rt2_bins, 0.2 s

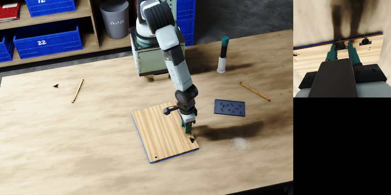R 469 32 29, 0 2 -100, 99 11 0, 33. Camera 1352 -247 1173, -70 9 -71, 18 98 -6

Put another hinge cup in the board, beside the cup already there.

0 128 127 128 140 130 128 255
